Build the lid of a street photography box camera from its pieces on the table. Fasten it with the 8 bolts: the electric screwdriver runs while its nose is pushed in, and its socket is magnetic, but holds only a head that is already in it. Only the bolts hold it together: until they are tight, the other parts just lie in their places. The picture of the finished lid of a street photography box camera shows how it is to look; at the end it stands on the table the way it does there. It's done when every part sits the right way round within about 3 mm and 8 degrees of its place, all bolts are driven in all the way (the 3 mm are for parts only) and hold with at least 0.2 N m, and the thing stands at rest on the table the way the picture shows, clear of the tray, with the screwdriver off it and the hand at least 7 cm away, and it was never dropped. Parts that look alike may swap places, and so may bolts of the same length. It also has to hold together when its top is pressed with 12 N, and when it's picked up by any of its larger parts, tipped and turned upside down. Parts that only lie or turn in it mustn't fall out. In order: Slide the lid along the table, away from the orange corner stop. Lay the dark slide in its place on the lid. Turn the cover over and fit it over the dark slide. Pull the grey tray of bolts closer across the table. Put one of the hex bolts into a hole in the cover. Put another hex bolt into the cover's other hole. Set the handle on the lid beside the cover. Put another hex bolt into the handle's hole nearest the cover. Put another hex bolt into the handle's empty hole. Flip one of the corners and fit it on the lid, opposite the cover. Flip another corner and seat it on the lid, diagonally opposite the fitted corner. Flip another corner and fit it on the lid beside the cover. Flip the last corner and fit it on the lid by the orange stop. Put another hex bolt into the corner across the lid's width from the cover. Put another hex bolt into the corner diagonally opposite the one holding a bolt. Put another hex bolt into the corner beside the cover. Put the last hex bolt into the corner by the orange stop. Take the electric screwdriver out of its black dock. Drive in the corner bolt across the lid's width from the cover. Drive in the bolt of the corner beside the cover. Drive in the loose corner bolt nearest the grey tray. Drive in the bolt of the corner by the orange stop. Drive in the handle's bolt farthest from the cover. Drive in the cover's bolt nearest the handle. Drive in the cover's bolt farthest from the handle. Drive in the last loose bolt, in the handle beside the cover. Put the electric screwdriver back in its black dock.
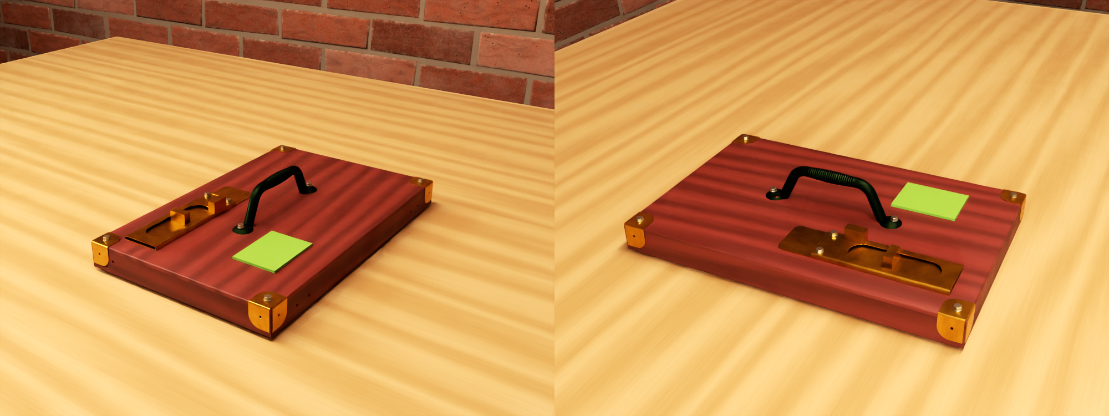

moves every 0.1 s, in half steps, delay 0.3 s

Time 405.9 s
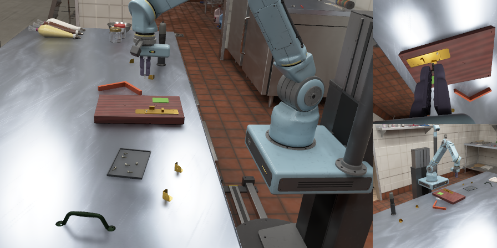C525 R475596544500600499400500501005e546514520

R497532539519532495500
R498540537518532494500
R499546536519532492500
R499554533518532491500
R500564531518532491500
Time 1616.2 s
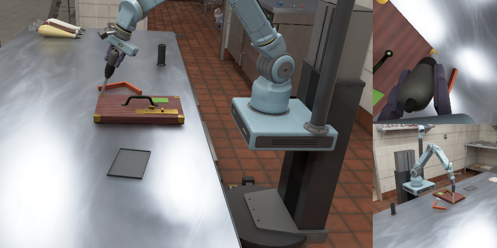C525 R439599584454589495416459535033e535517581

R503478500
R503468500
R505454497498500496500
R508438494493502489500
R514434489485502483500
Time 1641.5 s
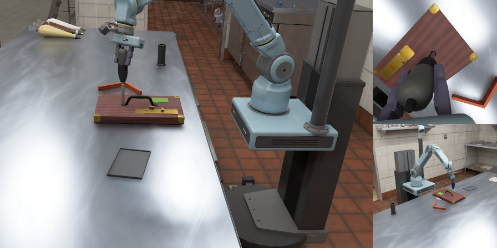C525 R449597575486594468409500541033e532519585

hold
hold
hold
hold
hold
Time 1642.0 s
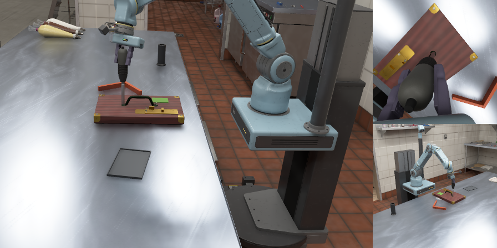C525 R449597575486594468409500541033e532519585

hold
hold
hold
hold
hold
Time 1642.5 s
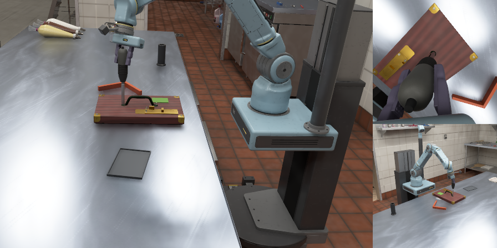C525 R449597575486594468409500541033e532519585

hold
hold
hold
hold
hold
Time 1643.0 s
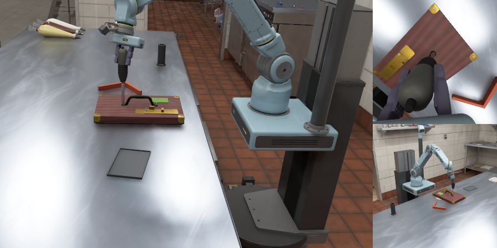C525 R449597575486594468409500541033e532519585

hold
hold
hold
hold
hold
hold
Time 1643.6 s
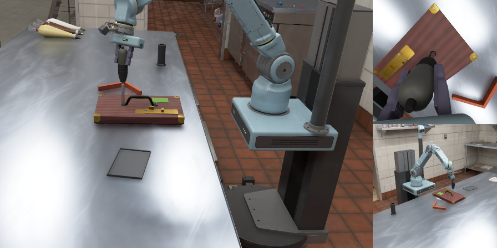C525 R449597575486594468409500541033e532519585

hold
hold
hold
hold
hold
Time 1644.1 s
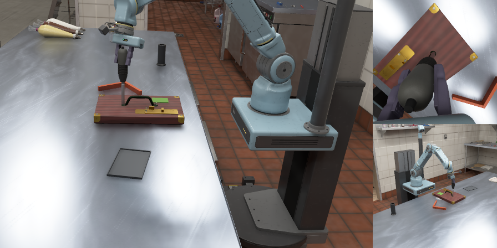C525 R449597575486594468409500541033e532519585

hold
hold
hold
hold
hold
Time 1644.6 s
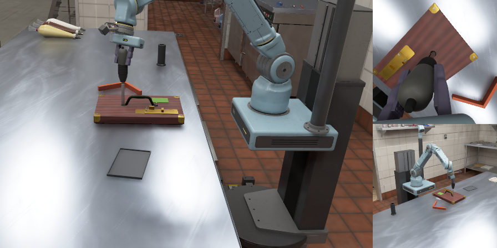C525 R449597575486594468409500541033e532519585

hold
hold
hold
hold
hold
hold
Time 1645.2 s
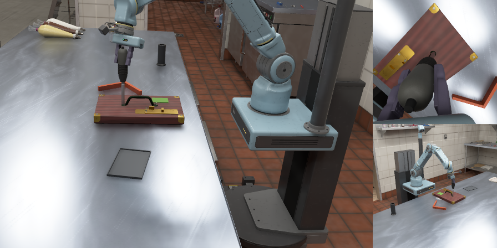C525 R449597575486594468409500541033e532519585

hold
hold
hold
hold
hold
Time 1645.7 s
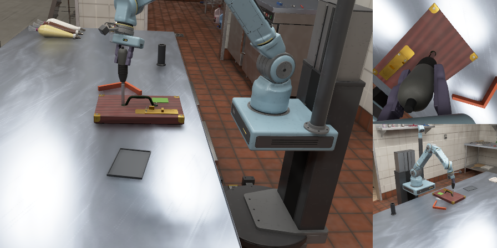C525 R449597575486594468409500541033e532519585

hold
hold
hold
hold
hold
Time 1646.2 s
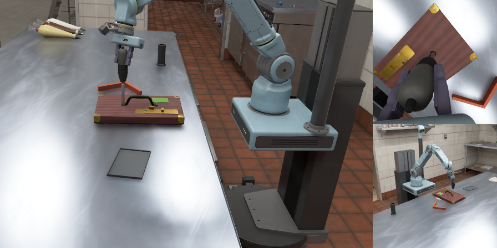C525 R449597575486594468409500541033e532519585

hold
hold
hold
hold
hold
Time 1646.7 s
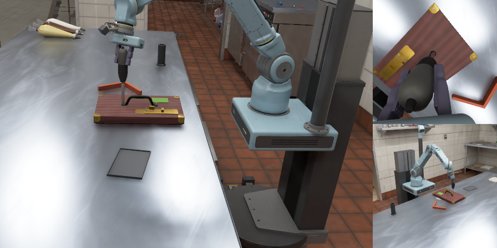C525 R449597575486594468409500541033e532519585

hold
hold
hold
hold
hold
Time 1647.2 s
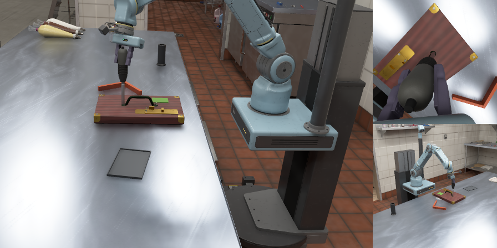C525 R449597575486594468409500541033e532519585

hold
R502508494501500498500
R503504493503500500500
R510504485506500505500
R518506478511500509500
R520506472512500510500
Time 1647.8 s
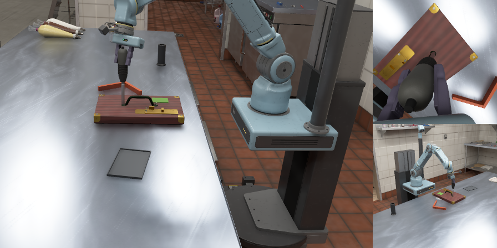C525 R449597575486594469409500541033e532518585

R520506472512500510500
R521508474512500510500
R523510475512500510500
R522512476514500509500
R522512476514500509500
